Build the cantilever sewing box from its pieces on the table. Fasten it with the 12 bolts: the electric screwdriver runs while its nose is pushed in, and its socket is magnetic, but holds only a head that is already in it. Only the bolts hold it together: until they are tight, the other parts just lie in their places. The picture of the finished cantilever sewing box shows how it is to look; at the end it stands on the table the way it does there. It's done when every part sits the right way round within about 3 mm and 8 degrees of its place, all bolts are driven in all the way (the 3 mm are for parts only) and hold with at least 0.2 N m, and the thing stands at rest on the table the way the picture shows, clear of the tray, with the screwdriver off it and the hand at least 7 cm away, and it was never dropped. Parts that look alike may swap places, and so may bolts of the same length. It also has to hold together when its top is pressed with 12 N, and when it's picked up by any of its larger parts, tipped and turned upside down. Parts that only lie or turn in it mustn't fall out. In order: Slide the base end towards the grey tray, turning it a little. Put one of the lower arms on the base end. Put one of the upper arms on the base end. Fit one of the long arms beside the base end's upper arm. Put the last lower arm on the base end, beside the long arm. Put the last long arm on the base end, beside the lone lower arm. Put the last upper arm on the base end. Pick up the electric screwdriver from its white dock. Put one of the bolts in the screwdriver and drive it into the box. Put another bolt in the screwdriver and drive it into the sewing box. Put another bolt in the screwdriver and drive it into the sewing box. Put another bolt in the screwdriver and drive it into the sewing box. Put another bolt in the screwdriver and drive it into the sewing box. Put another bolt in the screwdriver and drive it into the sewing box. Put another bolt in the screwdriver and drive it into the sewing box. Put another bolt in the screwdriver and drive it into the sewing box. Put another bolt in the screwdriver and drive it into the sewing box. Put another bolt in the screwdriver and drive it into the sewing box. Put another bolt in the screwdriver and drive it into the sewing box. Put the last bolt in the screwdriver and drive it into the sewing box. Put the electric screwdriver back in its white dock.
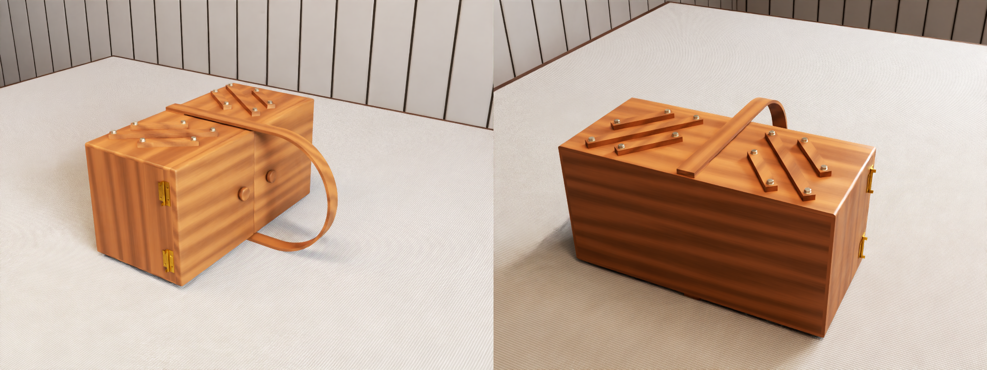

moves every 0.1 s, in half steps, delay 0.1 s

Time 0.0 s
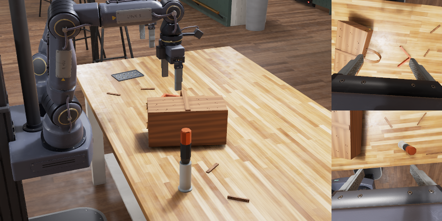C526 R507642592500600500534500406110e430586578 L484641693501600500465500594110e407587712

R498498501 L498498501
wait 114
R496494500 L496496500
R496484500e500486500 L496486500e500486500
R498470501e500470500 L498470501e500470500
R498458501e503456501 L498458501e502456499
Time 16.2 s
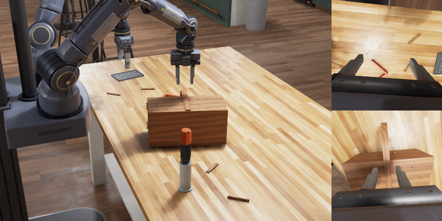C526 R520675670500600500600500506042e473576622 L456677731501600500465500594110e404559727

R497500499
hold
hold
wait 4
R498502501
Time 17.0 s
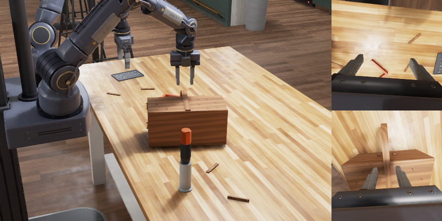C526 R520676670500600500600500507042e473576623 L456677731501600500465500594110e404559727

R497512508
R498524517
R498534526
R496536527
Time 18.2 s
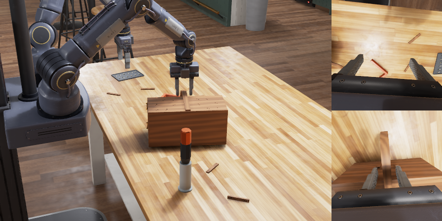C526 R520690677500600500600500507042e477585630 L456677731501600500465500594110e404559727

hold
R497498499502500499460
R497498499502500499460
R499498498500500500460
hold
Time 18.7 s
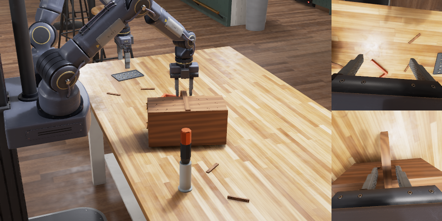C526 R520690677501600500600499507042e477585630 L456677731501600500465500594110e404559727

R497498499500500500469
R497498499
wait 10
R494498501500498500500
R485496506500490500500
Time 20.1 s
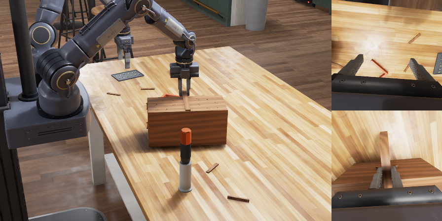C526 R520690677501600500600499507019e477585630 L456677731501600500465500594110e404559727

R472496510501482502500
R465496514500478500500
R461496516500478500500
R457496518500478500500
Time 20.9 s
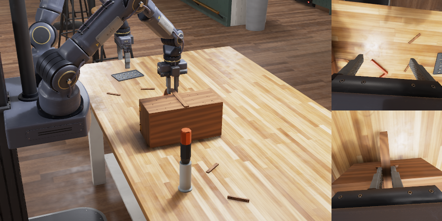C526 R507690683501600500594499535019e474582632 L456677731501600500465500594110e404559727

R457498518501484502500
R457498518501484502500
R457498516501486502500
R455498517501486502500
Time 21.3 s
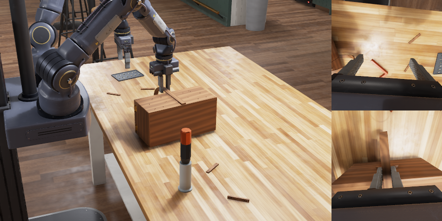C526 R499690687501600500588499548019e472580634 L456677731501600500465500594110e404559727

R457498516501488502500
R459498517500488500500
R459496517500488500500e482494518
R454496520501488502500
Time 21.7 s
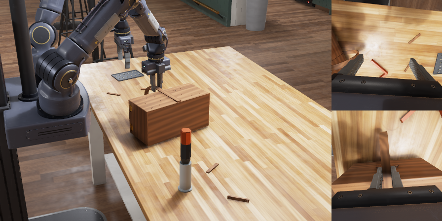C526 R491690690501600500582499557019e469579636 L456677731501600500465500594110e404559727

R457496518500490500500
R457496518500488500500
R461496516500490500500
R462496518500492500500
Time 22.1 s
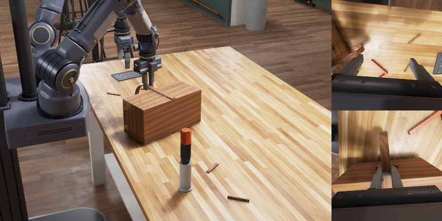C526 R483690694500600500576500565019e466578639 L456677731501600500465500594110e404559727

R471496513500494500500
R483496507
hold
hold
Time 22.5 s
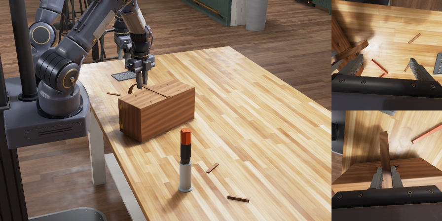C526 R477690697500600500572500569019e464577642 L456677731501600500465500594110e404559727

hold
hold
R497498499
R497500499500500500523
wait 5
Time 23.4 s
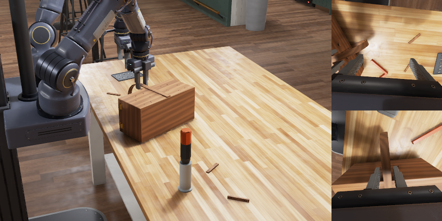C526 R476691697500600500572500569037e464578642 L456677731501600500465500594110e404559727

hold
hold
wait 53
R499494498 L501502502502496499460
R499478498 L505506509506484499460
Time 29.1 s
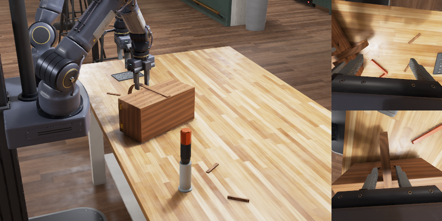C526 R477690697500600500572500569042e464578642 L456677731501600500465500594110e404559727

R499462494500504500500 L512514523512470498460
R501448486500510500500 L522530545521456498500
R507448469500522500500 L531546563527446495500
R512462446500544500500 L539554574529440491460
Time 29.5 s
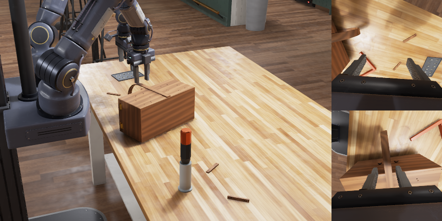C526 R477682695500600500576500565042e462574638 L460682739500599512441490580089e411560724

R516476424500564500500 L540558581531438486460
R520482410500570500500 L543562581532440483460
R523488402500570500500 L542562580530442480473
R527494400500570500500 L542562580531442477500
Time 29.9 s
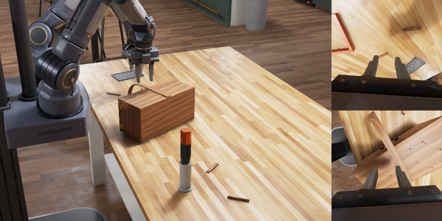C526 R481677678500600500597500524042e458566627 L469695757499594534411484543031e433571715

R528496399500568500500 L539562579530444475500
R527496400500564500500 L535562570527450474500
R523498402500564500500 L526556554522462477500
R520500401500566500500 L518546534513480486500
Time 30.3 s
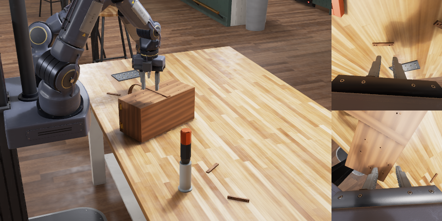C526 R488676656500600501596500472042e455560615 L477709773498586552400496502026e453592705

R521502398498566501500 L508532520
R521502403498568501500 L502514508
R522500409500568500500 L501504502502500499500
R516500424499562498500 L499500498
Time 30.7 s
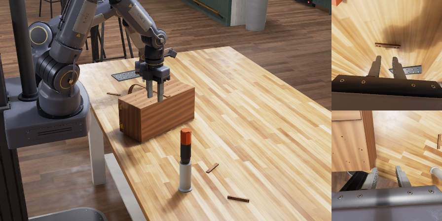C526 R493677635500600501569500428042e452558605 L479715777498584555400500496026e459603704

R510502438497556499500
R505500463498544501500
R502500483500526500500
R499500494500512500500
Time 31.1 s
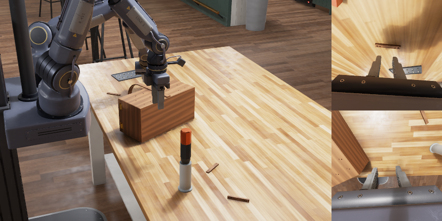C526 R496677624500600500537500407042e451557602 L479715777499583555400501496026e459603703

hold
hold
hold
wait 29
L500498500497506504500
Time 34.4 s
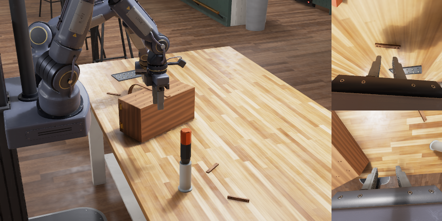C526 R496677623500600500534500406042e451557602 L479715777499583555400501496026e459603703

L501500502491516509500
L501502502484530517500
L504504503481546524500
L507506501477554526500
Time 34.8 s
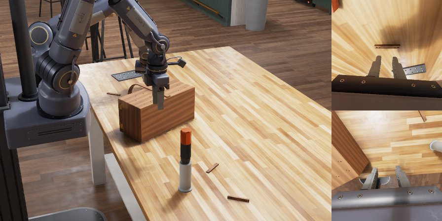C526 R496677623500600500534500406042e451557602 L479716777499586550401493509026e457600710

L507508501475558525500
L507506501475560522500
L509506500476562519500
L509506500475562518500
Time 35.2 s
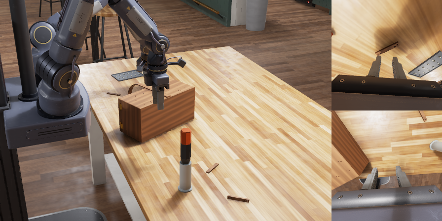C526 R495677623500600500534500406042e451557602 L481718778500594535417481552026e448597731

L508506498476562515500
L508508498477564512500
L506510499475564509500
L506512499476562506500
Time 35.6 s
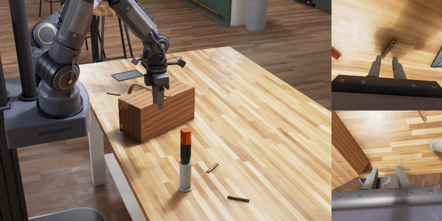C526 R495677623500600500534500406042e451557602 L484719777501598517453485587026e438600748

L506512499480556504500
L505516497485542501500
L501522497493522499500
L499520498497508499500
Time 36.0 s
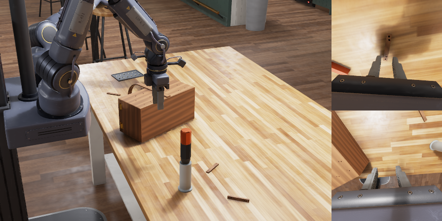C526 R495677623500600500534500406042e451557602 L485723778501600501493499600026e432609758

L501514497
L499508498
L499502498500500500474
hold
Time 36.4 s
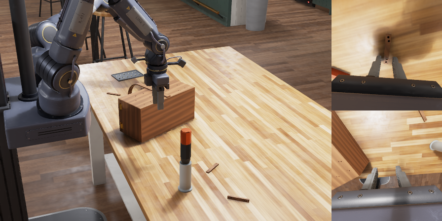C526 R495677623500600500534500406042e451557602 L485727777501600500497500600026e432612759

hold
hold
hold
hold
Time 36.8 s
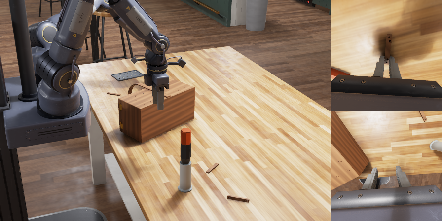C526 R495677623500600500534500406042e451557602 L485727777501600500497500600011e432613759

hold
hold
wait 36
R499498503505500502482 L499492498
R496498514516500505500 L500476496
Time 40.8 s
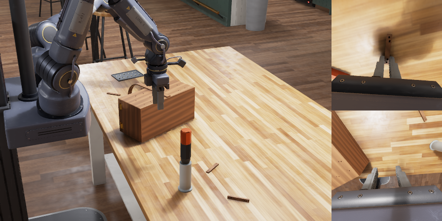C526 R495677623500600501534501406042e451557602 L485727777501600500497500600011e432613759

R493494529533500512500 L500460482494498497500
R489490553550500519500 L500444457477494492500
R485484574564500523500e537524454 L500436435462492488500
R483476593572500525500 L500430414452490487500
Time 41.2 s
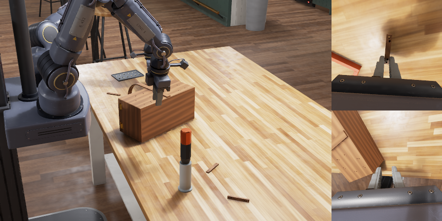C526 R494676633489595529532531411024e454559594 L486717771505599489494511599011e429607760

R484470599575500526500 L502428404450490486500
R485468601578500527500 L504428401451492485500
R483466601578500527500 L505430398452492487500
R483468597575500526500 L502432397453492488500
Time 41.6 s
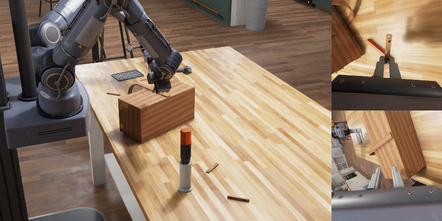C526 R490670654473561574521579442024e466568585 L487702751518588456491546588011e417602765

R482468591573502527500 L501432398453492488500e462512522
R481468584570502526500 L502430397451492489500
R485472571558502519500 L504432401452494491500
R488482558533502512500 L505432398452494491500
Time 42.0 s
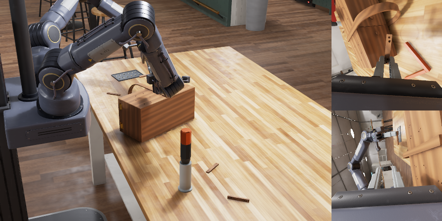C526 R487663673466511593504599490024e483588581 L487687728527566430491574567011e408603769

R489492540512500505500 L504432401452496491500
R491496518 L501430402450496490500
L499432403448496491500
L496436412448496491500
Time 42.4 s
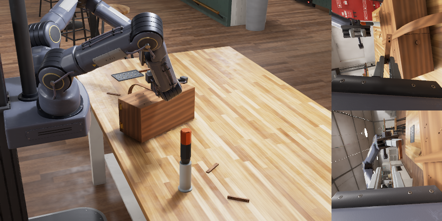C526 R486661681466500594500600500024e489597583 L489673706533535412494594535011e405610773

L496446428453498493500
L496462450461498494500
L495478473473500496500
L497490490487500498500
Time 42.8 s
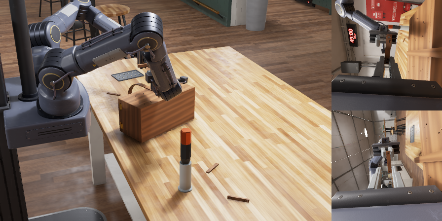C526 R486661680466500594500600500024e489597583 L488663693536504407499600504011e403625777

hold
hold
hold
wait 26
R496500502
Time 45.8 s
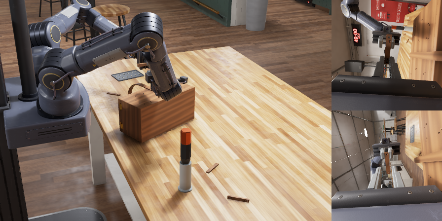C526 R486661680466500594500600499024e489597583 L488662692536501407499600501011e403629777

R492500515
R487500532
R486500537
R486498534500502500500e506504524
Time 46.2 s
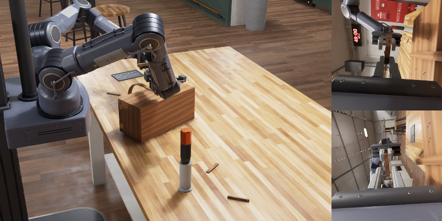C526 R484662685466500594500600500024e490598585 L488662692536501407499600501011e403629777

R488498529
R491500521
R496500509
hold
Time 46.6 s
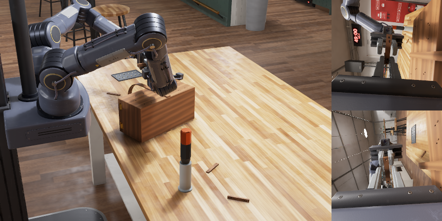C526 R482662691466500594500600499024e491599589 L488662692536501407499600501011e403629777

hold
R499498498499500498476
hold
hold
hold
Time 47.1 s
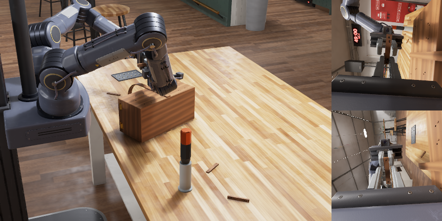C526 R482662691466501594500600499024e491599589 L488662692536501407499600501011e403629777

hold
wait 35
L497500499500500500515
hold
hold
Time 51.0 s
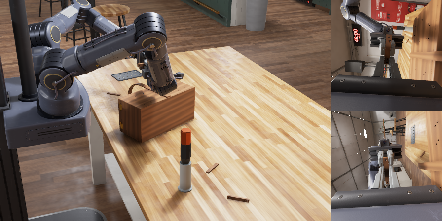C526 R482662691466501594500600499010e491599590 L488662692536501407499600500011e403629777

hold
hold
hold
hold
